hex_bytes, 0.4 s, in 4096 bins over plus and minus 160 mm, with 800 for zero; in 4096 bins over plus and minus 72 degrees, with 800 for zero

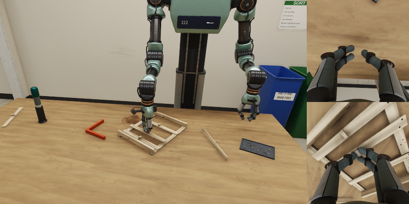R -23 563 853, 0 100 2, -30 -2 95, 0, tips 0 -9 145, 12 9 147, -12 6 147. L 520 536 940, 1 100 1, -99 1 13, 16, tips 0 17 146, 12 -16 146, -12 -16 146. Base. Camera 605, 0 43 90, 100 -1 0

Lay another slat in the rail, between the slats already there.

7F97F9818800800800FFE8007F4807800800800800800800800800800800800800DEB800800800800800800800800800800800800
